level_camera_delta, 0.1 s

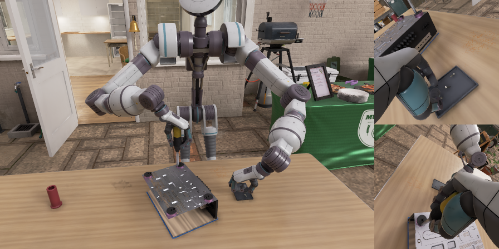R -49 549 985, -8 100 2, 100 8 -5, 24, tips 21 34 153, 34 78 154, 8 80 154. L 246 760 898, 1 100 10, 99 0 -14, 0, tips 24 -44 133, 27 -71 135, 9 -54 93. Base. Camera 782, 0 42 91, 100 1 0

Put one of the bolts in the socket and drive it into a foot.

R501499501500500500485t504532489i497484495m499485494 L500500500t500500500i500500500m500500499 B500500500
